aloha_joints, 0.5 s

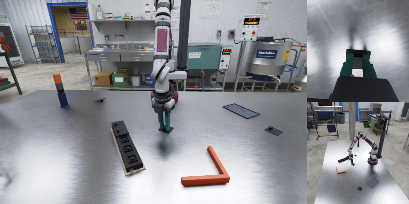R joints 3 42 111 -4 42 10, 342 2 780, -15 8 -99, -50 -87 1, 17. Camera 896 -5 1137, -91 -7 -40, -7 100 -1
[0.046, 0.726, 1.936, -0.065, 0.729, 0.183, 0.21]

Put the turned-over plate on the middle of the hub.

[0.181, 0.692, 1.758, -0.148, 0.975, 0.186, 0.15]
